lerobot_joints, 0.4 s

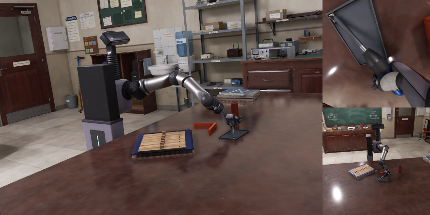R joints -40 114 87 59 -77 55 -72, 106 -824 56, 43 -90 -12, 21 23 -95, 0, tips 12 50 97, 17 40 99, 4 30 99, -9 39 95. Torso joints 602. Base. Camera -1496 -1586 526, 76 61 -20, 60 -79 -11
{"j1.pos": -40.4, "j2.pos": 113.7, "j3.pos": 87.5, "j4.pos": 59.5, "j5.pos": -76.9, "j6.pos": 55.4, "j7.pos": -71.8, "grip.pos": 0, "thumb_x.pos": 12.1, "thumb_y.pos": 50.1, "thumb_z.pos": 96.8, "index_x.pos": 17.4, "index_y.pos": 39.9, "index_z.pos": 99.0, "middle_x.pos": 4.3, "middle_y.pos": 30.1, "middle_z.pos": 99.2, "ring_x.pos": -9.0, "ring_y.pos": 38.6, "ring_z.pos": 95.2, "t1.pos": 602.2, "forward.pos": 0.0, "left.pos": 0.0, "turn_left.pos": 0.0}

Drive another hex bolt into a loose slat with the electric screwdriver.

{"j1.pos": -40.5, "j2.pos": 113.2, "j3.pos": 87.7, "j4.pos": 58.4, "j5.pos": -77.4, "j6.pos": 55.3, "j7.pos": -70.9, "grip.pos": 0, "thumb_x.pos": 20.5, "thumb_y.pos": 61.2, "thumb_z.pos": 91.6, "index_x.pos": 16.7, "index_y.pos": 37.5, "index_z.pos": 98.9, "middle_x.pos": 4.3, "middle_y.pos": 27.7, "middle_z.pos": 97.9, "ring_x.pos": -8.9, "ring_y.pos": 38.0, "ring_z.pos": 94.9, "t1.pos": 602.2, "forward.pos": -0.1, "left.pos": 0.0, "turn_left.pos": 0.0}
